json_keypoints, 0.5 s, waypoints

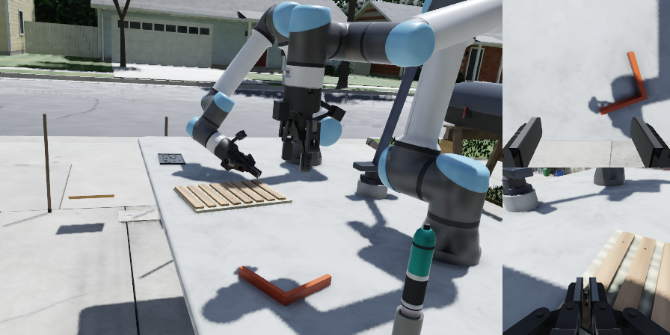R 381 -133 49, -60 70 -39, 77 64 -2, 6. L 480 399 231, 0 0 -100, -1 100 0, 85. Camera 846 1185 443, -31 -91 -26, -95 31 7
{"right": {"points": [452.6, -216.8, 95.4, 370.7, -141.1, 49.3, 390.6, -124.4, 48.7]}, "left": {"points": [480.0, 398.7, 350.8, 479.5, 451.2, 230.8, 480.3, 346.2, 230.8]}}

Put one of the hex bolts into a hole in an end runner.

{"right": {"points": [455.2, -217.2, 91.3, 375.1, -139.6, 45.8, 390.7, -126.6, 45.2]}, "left": {"points": [479.9, 398.7, 350.8, 479.4, 451.5, 230.9, 480.2, 346.1, 230.8]}}
